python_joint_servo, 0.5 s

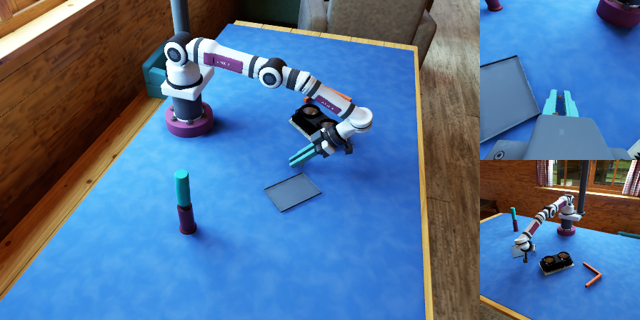R joints 5 87 27 -68 138 107, 404 -95 18, -67 -19 -71, -28 96 1, 12. Camera 486 -901 814, -22 67 -71, 95 31 0
arm.servo_j([0.085, 1.511, 0.477, -1.183, 2.409, 1.865])
arm.gripper.move(0.012)

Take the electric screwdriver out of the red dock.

arm.servo_j([0.105, 1.309, 0.779, -1.019, 2.133, 2.032])
arm.gripper.move(0.052)
